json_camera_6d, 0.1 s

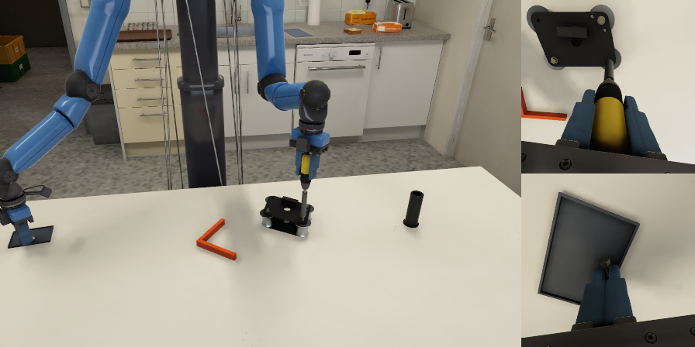R -688 192 1246, -1 87 49, 73 34 -59, 5. L 128 -4 1196, -6 90 43, 81 29 -50, 31. Base. Camera 802, 1 -87 -49
{"right": {"position": [-0.688, 0.192, 1.246], "rotation": [0.683, -0.357, 0.638, 0.731, 0.339, -0.592], "gripper": 0.005}, "left": {"position": [0.128, -0.004, 1.196], "rotation": [0.577, -0.321, 0.751, 0.815, 0.291, -0.502], "gripper": 0.031}, "base": [0.000, 0.000, 0.000]}

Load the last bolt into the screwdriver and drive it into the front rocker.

{"right": {"position": [-0.689, 0.193, 1.247], "rotation": [0.683, -0.358, 0.636, 0.730, 0.341, -0.592], "gripper": 0.000}, "left": {"position": [0.128, -0.004, 1.196], "rotation": [0.577, -0.321, 0.751, 0.815, 0.290, -0.502], "gripper": 0.000}, "base": [0.000, 0.000, 0.000]}
